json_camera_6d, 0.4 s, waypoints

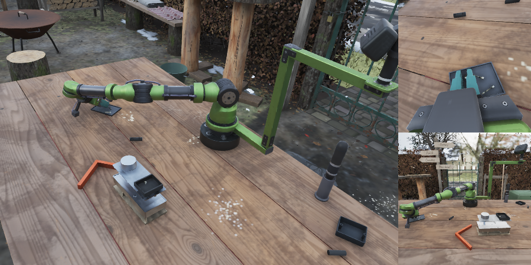R -437 -134 1438, 31 17 94, 88 32 -35, 13. Camera 756, 7 -82 -56
{"arm": {"position": [-0.437, -0.134, 1.438], "rotation": [0.358, -0.932, 0.052, 0.882, 0.319, -0.347], "gripper": 0.013}}

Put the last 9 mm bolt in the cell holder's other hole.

{"arm": {"position": [-0.438, -0.132, 1.439], "rotation": [0.357, -0.933, 0.051, 0.882, 0.319, -0.347], "gripper": 0.000}}
